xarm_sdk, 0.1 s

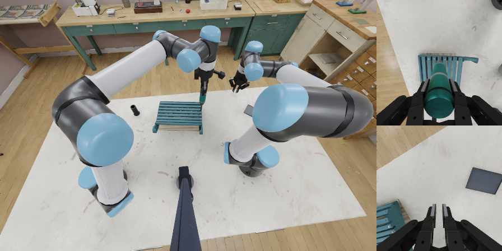R 518 -400 200, 1 0 -100, -46 -89 -1, 12. L 432 -150 312, 0 0 -100, -99 14 0, 39. Camera -94 -7 847, 49 -6 -87, -11 -99 0
right.set_servo_cartesian([518.2, -400.1, 200.2, -179.7, -0.3, -27.2])
right.set_gripper_position(122)
left.set_servo_cartesian([432.2, -150.3, 311.9, -179.8, 0.0, -98.2])
left.set_gripper_position(386)

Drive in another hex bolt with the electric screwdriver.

right.set_servo_cartesian([518.3, -400.1, 200.2, -179.7, -0.3, -27.2])
left.set_servo_cartesian([432.4, -150.2, 313.2, -179.9, 0.1, -98.2])
left.set_gripper_position(286)
